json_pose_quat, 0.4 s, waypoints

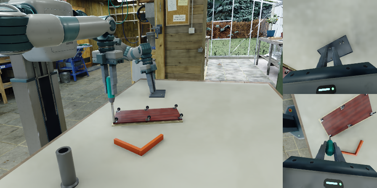R 486 -186 922, 0 0 -100, 96 -28 0, 28. L 533 273 792, 18 -6 -98, 21 98 -3, 19. Base. Camera 882 -897 1156, -33 89 -30, 94 33 -5
{"right": {"position": [0.486, -0.186, 0.922], "rotation": [0.003, -0.800, -0.600, 0.000], "gripper": 0.028}, "left": {"position": [0.533, 0.273, 0.792], "rotation": [0.092, 0.104, 0.990, -0.023], "gripper": 0.019}, "base": [0.000, 0.000, 0.000]}

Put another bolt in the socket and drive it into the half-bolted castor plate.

{"right": {"position": [0.487, -0.187, 0.921], "rotation": [0.001, -0.800, -0.600, 0.001], "gripper": 0.000}, "left": {"position": [0.538, 0.270, 0.784], "rotation": [0.069, 0.096, 0.993, -0.008], "gripper": 0.015}}
